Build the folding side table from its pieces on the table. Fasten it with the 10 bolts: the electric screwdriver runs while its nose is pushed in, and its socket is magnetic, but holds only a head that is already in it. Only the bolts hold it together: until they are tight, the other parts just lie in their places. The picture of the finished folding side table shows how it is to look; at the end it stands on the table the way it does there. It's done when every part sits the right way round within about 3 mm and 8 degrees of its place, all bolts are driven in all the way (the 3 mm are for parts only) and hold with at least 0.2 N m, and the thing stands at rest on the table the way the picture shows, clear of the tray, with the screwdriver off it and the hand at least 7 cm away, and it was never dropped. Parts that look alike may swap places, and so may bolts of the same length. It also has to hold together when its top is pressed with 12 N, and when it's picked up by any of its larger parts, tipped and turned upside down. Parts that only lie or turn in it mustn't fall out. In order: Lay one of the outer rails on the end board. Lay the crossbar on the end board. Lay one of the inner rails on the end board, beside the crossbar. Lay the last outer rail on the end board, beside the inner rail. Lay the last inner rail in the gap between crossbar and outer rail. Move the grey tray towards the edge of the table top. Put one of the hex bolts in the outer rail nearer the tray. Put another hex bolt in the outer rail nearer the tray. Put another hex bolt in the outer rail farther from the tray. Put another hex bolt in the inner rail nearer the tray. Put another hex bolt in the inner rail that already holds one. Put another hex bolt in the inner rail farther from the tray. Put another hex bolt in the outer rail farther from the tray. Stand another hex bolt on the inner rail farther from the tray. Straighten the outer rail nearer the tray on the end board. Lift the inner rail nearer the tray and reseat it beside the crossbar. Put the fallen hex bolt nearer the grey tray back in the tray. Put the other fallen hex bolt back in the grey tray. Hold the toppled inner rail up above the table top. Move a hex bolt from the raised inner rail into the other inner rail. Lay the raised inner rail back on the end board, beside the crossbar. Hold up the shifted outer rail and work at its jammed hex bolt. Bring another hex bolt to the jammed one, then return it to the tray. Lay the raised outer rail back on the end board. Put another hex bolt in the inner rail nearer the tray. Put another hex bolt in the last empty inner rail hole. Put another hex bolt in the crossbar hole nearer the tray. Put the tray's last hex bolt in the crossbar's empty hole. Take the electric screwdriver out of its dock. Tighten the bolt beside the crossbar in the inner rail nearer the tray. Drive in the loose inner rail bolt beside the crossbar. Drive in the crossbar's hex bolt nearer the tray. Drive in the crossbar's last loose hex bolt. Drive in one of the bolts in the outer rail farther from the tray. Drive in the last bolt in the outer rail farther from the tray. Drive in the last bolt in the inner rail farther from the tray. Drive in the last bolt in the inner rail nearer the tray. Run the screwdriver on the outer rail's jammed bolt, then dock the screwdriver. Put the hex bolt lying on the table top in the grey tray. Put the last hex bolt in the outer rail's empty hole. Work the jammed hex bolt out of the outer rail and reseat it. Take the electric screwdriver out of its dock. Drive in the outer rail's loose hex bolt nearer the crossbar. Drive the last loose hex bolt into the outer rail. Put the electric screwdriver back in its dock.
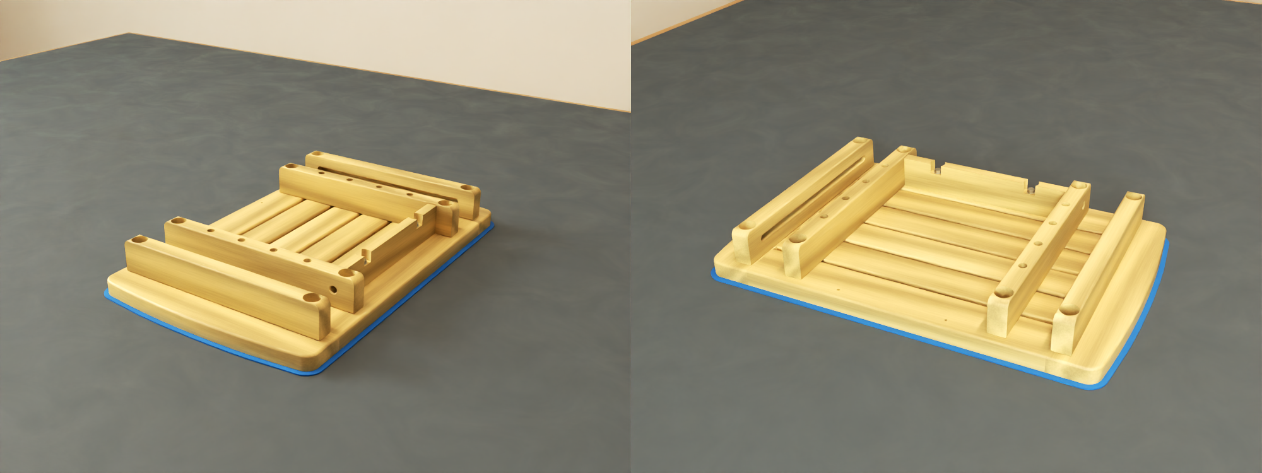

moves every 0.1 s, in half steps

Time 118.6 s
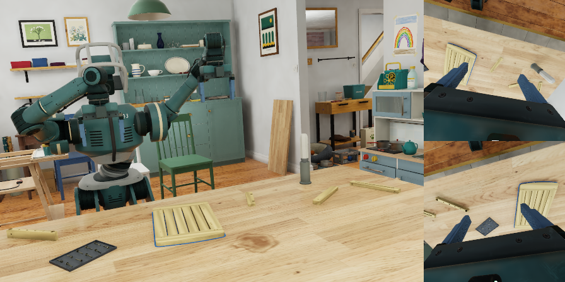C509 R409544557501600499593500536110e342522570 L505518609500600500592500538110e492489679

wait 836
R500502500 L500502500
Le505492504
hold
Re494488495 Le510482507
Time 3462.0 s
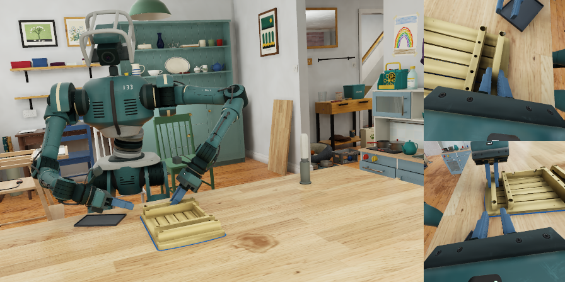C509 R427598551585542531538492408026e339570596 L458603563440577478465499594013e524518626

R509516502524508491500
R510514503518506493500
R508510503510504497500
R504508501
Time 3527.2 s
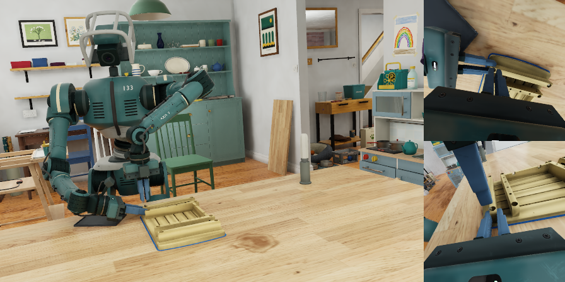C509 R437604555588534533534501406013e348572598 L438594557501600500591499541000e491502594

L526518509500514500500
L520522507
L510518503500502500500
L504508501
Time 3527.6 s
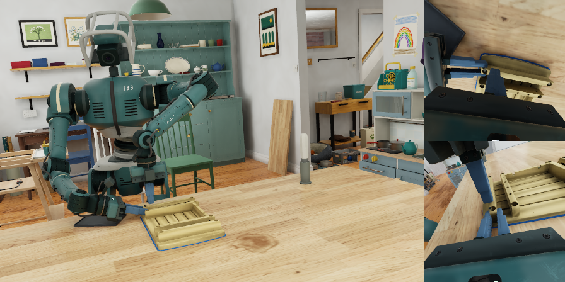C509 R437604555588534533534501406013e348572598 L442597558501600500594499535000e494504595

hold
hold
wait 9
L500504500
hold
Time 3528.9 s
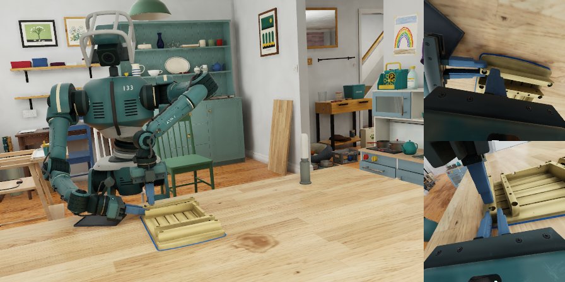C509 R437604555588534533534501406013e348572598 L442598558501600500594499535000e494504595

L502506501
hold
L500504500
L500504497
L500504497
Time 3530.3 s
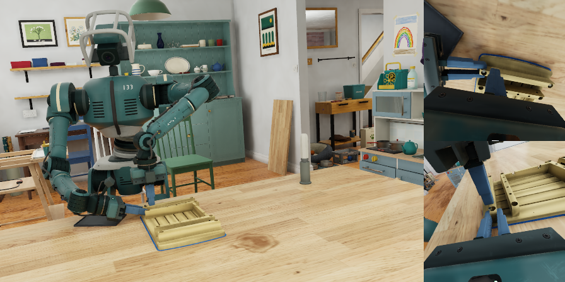C509 R437604555588534532534501406013e348572598 L442599558501600500594499535000e495507595

hold
hold
hold
hold
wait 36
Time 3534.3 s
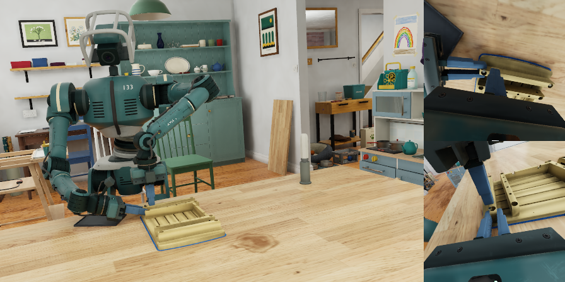C509 R437604555588534532534501406013e348572598 L442599558501600500594499535000e495507595

hold
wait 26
R501502498500500500509
L500514500
L500516500
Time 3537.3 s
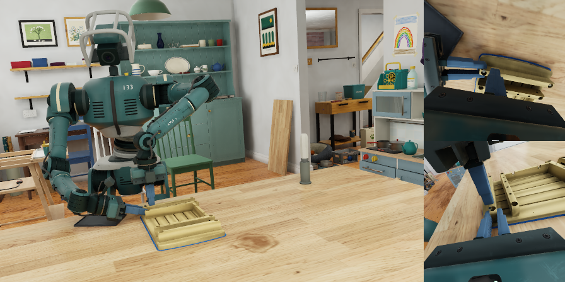C509 R437604555588534532534501406013e348572598 L442599558501600500594499535000e495507595

hold
hold
hold
hold
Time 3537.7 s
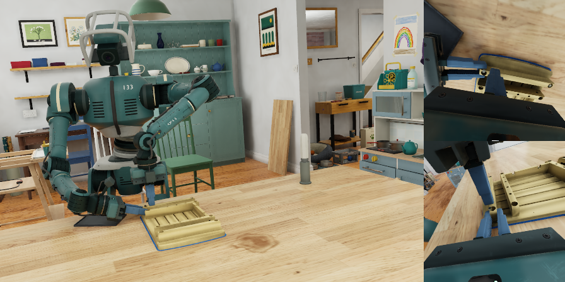C509 R437604555588534532534501406013e348572598 L442599558501600500594499535000e495507595

hold
hold
hold
hold
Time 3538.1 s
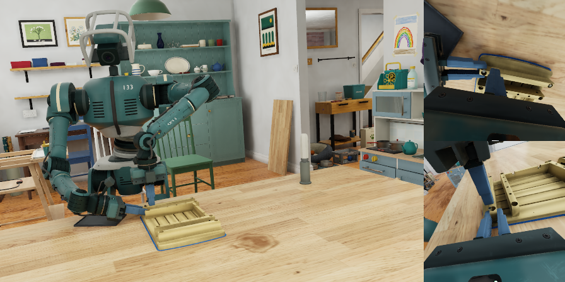C509 R437604555588534532534501406013e348572598 L442599558501600500594499535000e495507595

hold
hold
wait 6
R501500498501500498500
R501500498501500496500
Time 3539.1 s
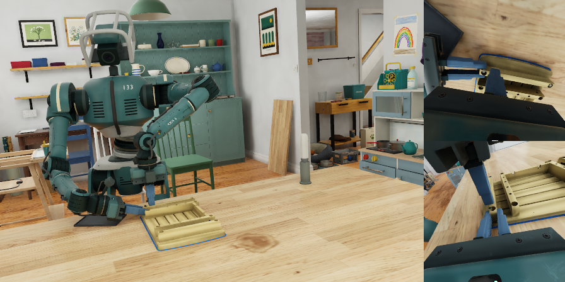C509 R437604555588534532534501406013e348572598 L442599558501600500594499535000e495507595

R503498500502500494500
hold
R503496500502500494500
R506496499502500494500
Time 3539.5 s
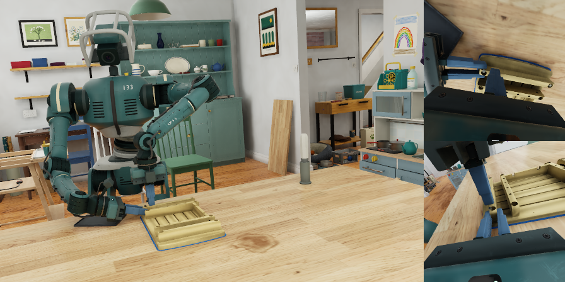C509 R437604555589532532534501406013e349572599 L442599558501600500594499535000e495507595

hold
R504494498
hold
hold
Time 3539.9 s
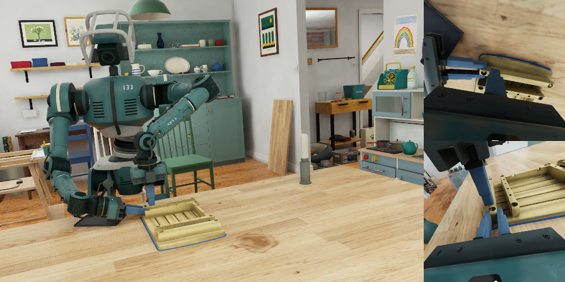C509 R438603555590530533534502406014e349572598 L442599558501600500594499535000e495507595

hold
R501496498
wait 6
R501498498
hold
R501496498
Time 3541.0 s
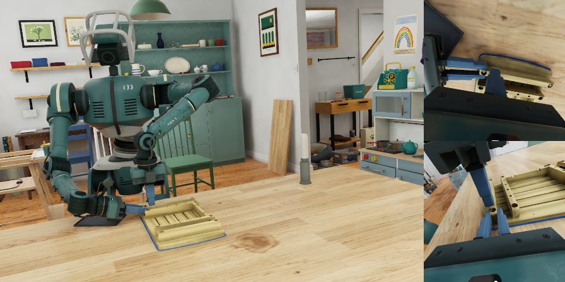C509 R438603555590530533534501406014e349572599 L442599558501600500594499535000e495507595

hold
R501496498
R501494498
hold
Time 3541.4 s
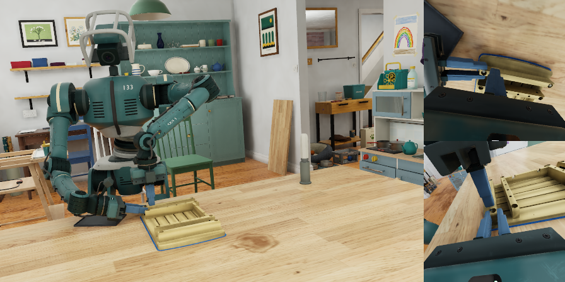C509 R438603555590530533534501406014e349572599 L442599558501600500594499535000e495507595

hold
hold
hold
hold
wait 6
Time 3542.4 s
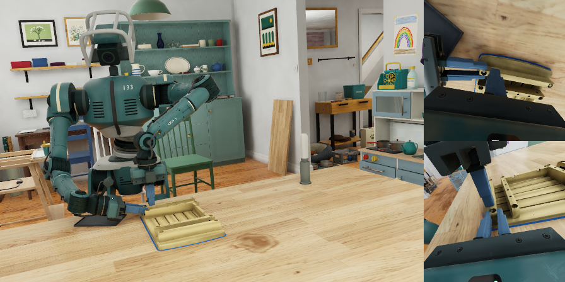C509 R438603555590530533534501406013e349572599 L442599558501600500594499535000e495507595

hold
hold
hold
hold
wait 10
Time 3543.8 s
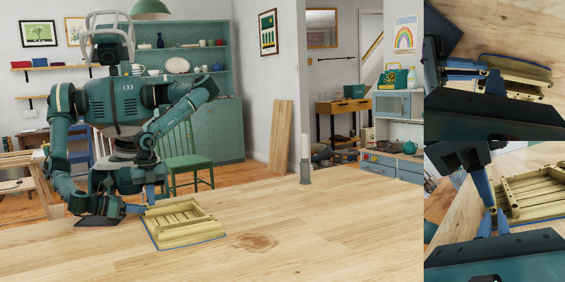C509 R438603555590530533534501406013e349572598 L442599558501600500594499535000e495507595

hold
hold
hold
hold
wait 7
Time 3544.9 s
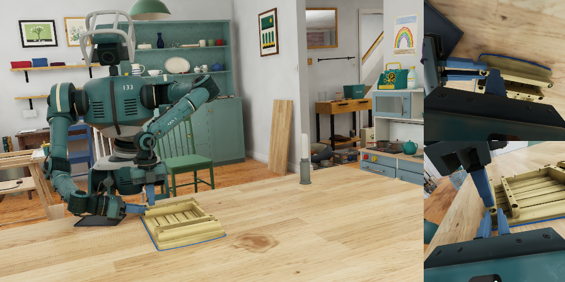C509 R438603555590530533534501406013e349572598 L442599558501600500594499535000e495507595

hold
hold
hold
hold
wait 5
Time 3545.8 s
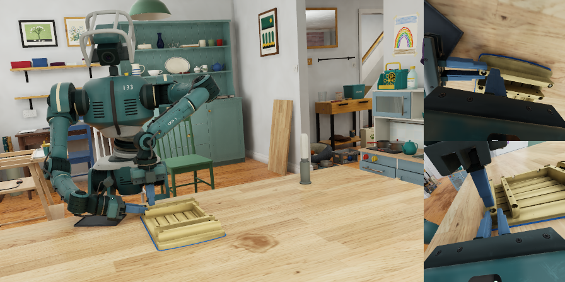C509 R438603555590530533534501406013e349572598 L442599558501600500594499535000e495507595

hold
hold
hold
hold
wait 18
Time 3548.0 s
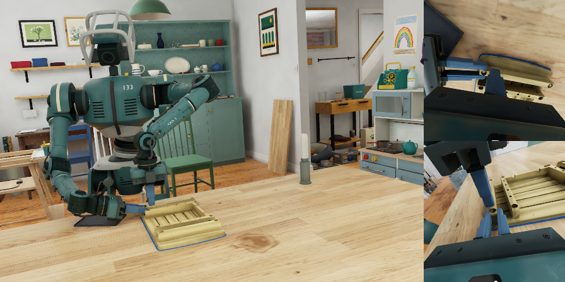C509 R438603555590530533534501406013e349572598 L442599558501600500594499535000e495507595

hold
hold
hold
hold
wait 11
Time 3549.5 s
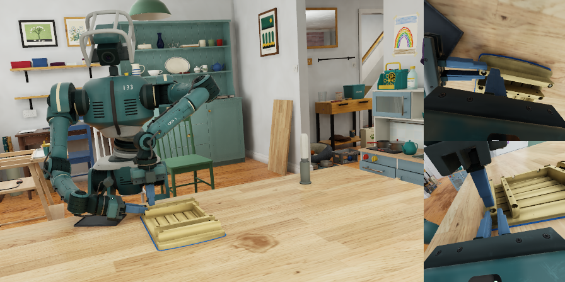C509 R438603555590530533534501406013e349572598 L442599558501600500594499535000e495507595

hold
hold
hold
hold
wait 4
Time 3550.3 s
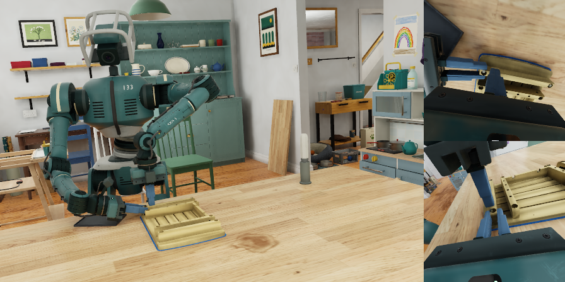C509 R438603555590530533534501406013e349572599 L442599558501600500594499535000e495507595

hold
hold
hold
hold
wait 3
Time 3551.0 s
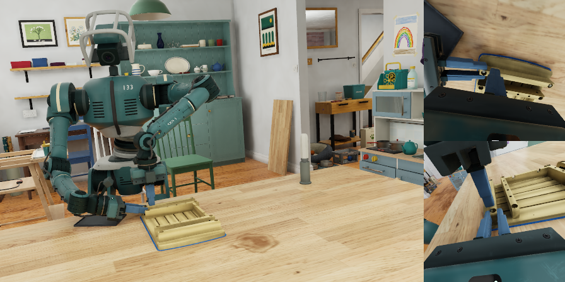C509 R438603555590530533534501406013e349572598 L442599558501600500594499535000e495507595

hold
hold
hold
hold
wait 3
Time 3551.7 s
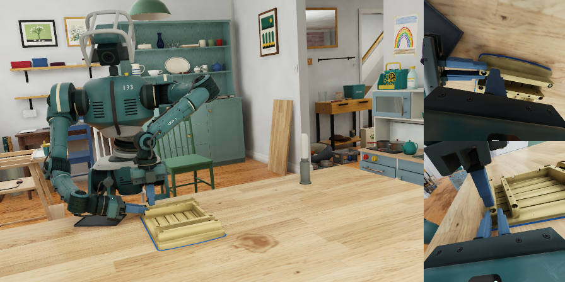C509 R438603555590530533534501406013e349572599 L442599558501600500594499535000e495507595

hold
hold
L500518500
R503494500 L502520501
L502522501
L502524501
hold
R503492500
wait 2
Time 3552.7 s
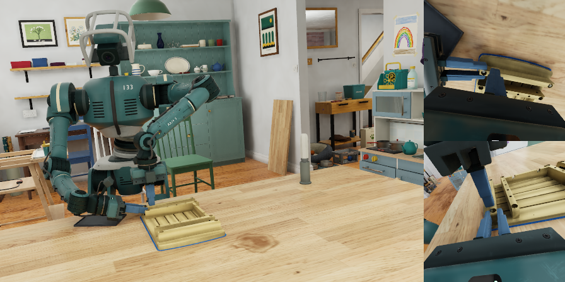C509 R438603555589530533534501406013e349572599 L442599558501600500594500535000e495507595

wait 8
L502526504
hold
hold
R504490498
hold
hold
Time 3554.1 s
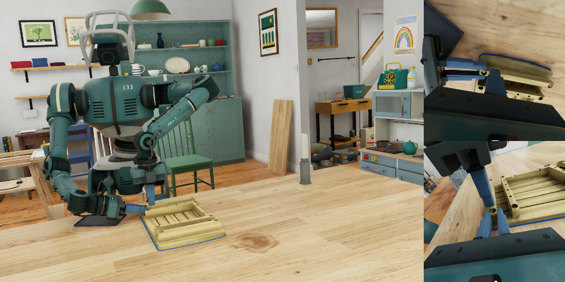C509 R438603555589531533534501406013e349572598 L442599558501600499594500535000e495507595

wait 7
L504530505
L504532505
R504488498 L504534505
L505536506
R506486499
hold
hold
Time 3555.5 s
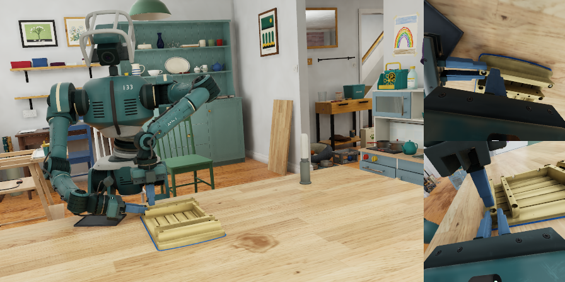C509 R437602555589531533534501406013e348572598 L442599558501600499594500535000e495507596

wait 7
R506486499
R506484499502500494500 L504536508
L504538508
R506482499503500492500
hold
hold
hold
hold
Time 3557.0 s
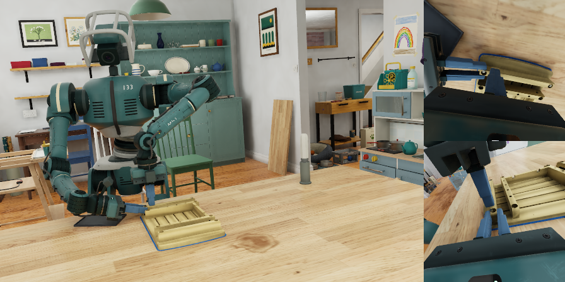C509 R437602555590530533534501406013e348572599 L442599558501600499594500535000e495507596

hold
hold
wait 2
R506482499
hold
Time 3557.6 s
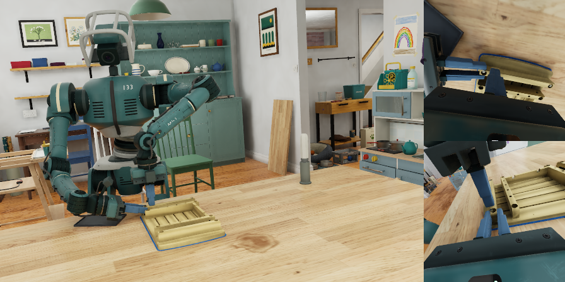C509 R437602555590530533534501406013e348572599 L442599558501600499594500535000e495507596

hold
hold
hold
hold
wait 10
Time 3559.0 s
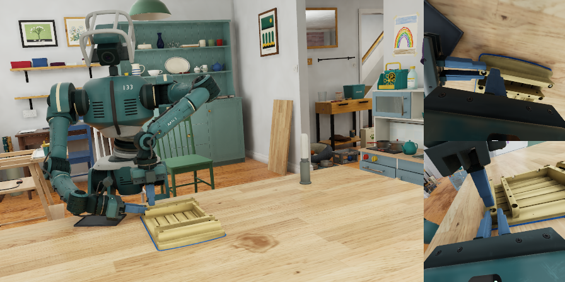C509 R437602555590530533534501406014e348572599 L442599558501600499594500535000e495507596

hold
hold
hold
hold
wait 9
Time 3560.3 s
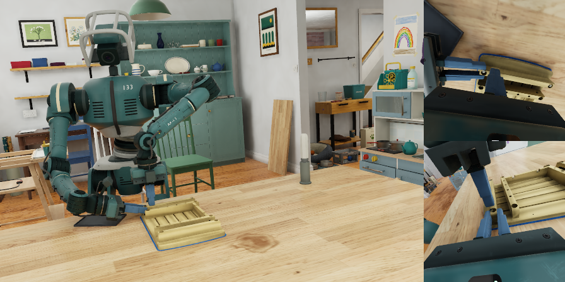C509 R437602555590530533534501406014e348572599 L442599558501600499594500535000e496507596

hold
hold
hold
hold
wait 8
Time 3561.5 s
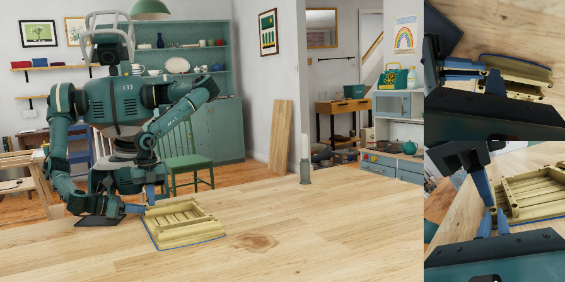C509 R437602555590530533534501406013e348572599 L442599558501600499594500535000e496507596

hold
hold
hold
hold
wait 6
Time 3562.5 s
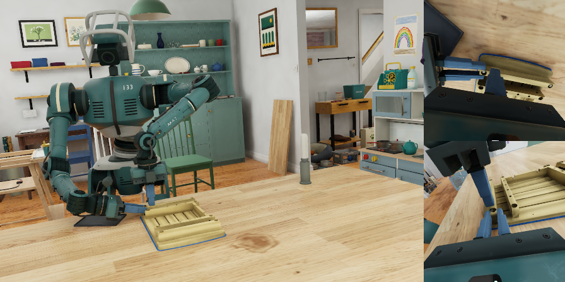C509 R437602555590530533534501406013e348572599 L442599558501600499594500535000e496507596

hold
hold
hold
hold
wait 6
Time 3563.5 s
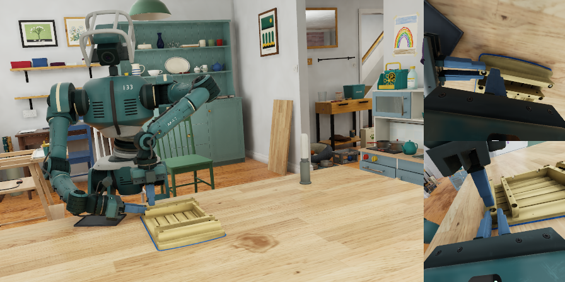C509 R437602555590530533534501406013e348572599 L442599558501600499594500535000e496507596

hold
hold
hold
hold
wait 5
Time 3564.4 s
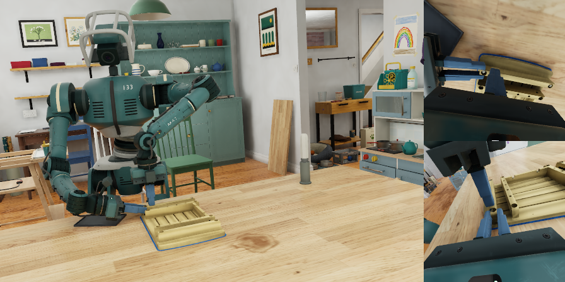C509 R437602555590530533534501406013e348572599 L442599558501600499594500535000e496507596

hold
hold
hold
hold
L506540509506500499500
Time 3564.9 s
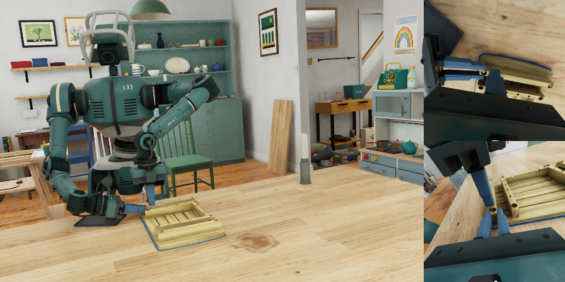C509 R437602555590530533534501406013e348572598 L442599558501600499594500535000e496507596

R510482500
L506540509506500499500
R510480500 L507542510
hold
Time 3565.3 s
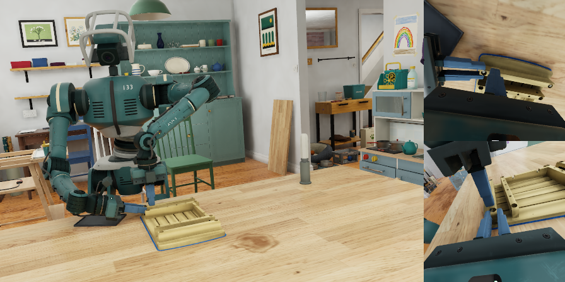C509 R437602555589530533534501406013e348572598 L442599558500600500594500535000e495507596

R511478498
R510478497502500494500
hold
hold
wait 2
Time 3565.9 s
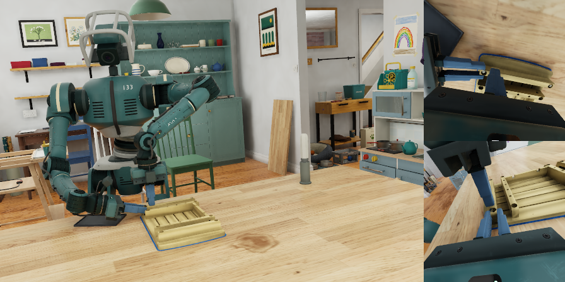C509 R437602555589531533534502406014e348572598 L442599558500600500594500535000e496507596

hold
hold
hold
hold
hold
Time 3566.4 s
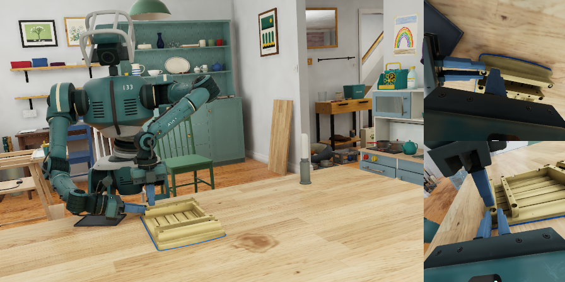C509 R437602555589531533534501406014e348572598 L442599558500600500594500535000e496507596

hold
hold
R511480498 L507544510
R497514498500502503500 L501502498502500501500
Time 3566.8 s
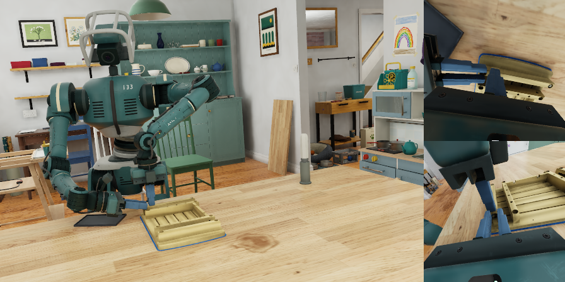C509 R438599555590528534535501406014e349571598 L442599558500600499594500535000e495507596

R495520496
hold
hold
hold
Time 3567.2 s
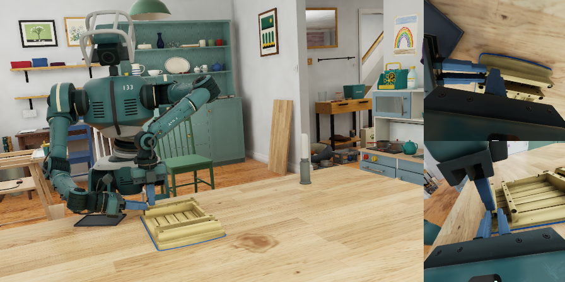C509 R438599555590528533535500406014e349572598 L443599558500600500594500535000e496507596

hold
hold
hold
hold
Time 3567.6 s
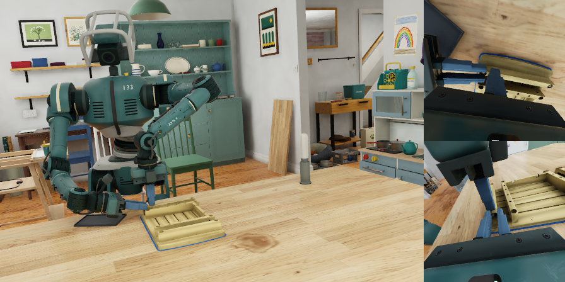C509 R438599555590528533535500406014e349572598 L443599558500600500594500535000e496507596

hold
hold
hold
hold
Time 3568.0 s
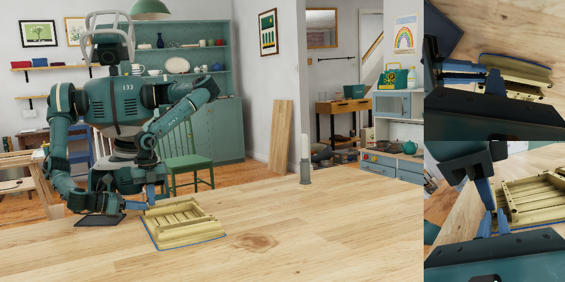C509 R438599555590528533535500406014e349572598 L443599558500600500594500535000e496507596

hold
hold
hold
hold
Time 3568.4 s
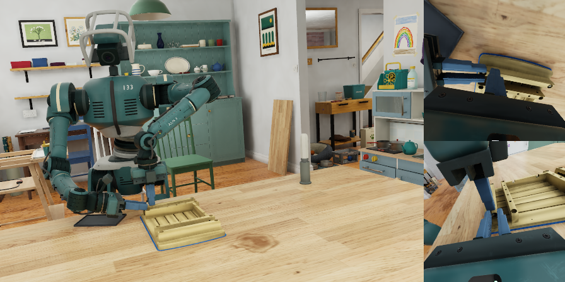C509 R438599555590528533535500406014e349572598 L443599558500600500594500535000e496507596

hold
hold
hold
hold
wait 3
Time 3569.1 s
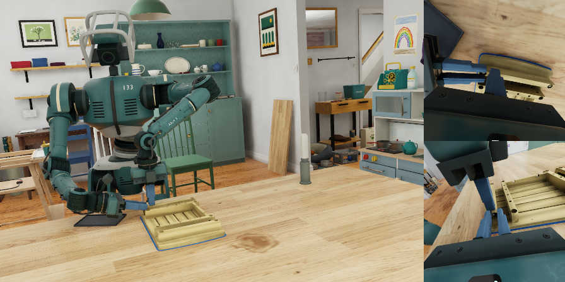C509 R438599555590528533535500406014e349572598 L443599558500600500594500535000e496507596

hold
hold
hold
hold
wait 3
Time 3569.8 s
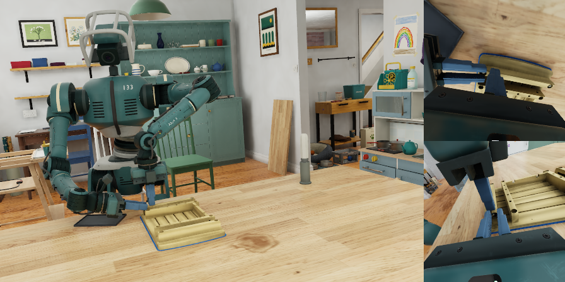C509 R438599555590528533535500406014e349572598 L443599558500600500594500535000e496507596

hold
hold
hold
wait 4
R494514501
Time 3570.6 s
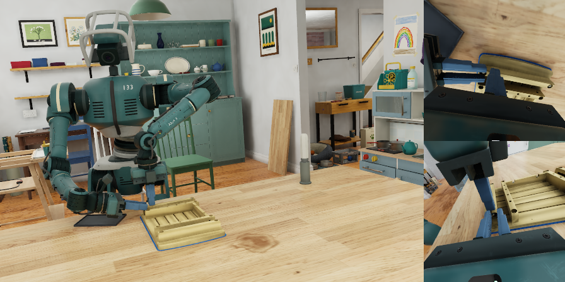C509 R438600555590528533535500406014e349572598 L443599558500600500594500535000e496507596

hold
hold
hold
hold
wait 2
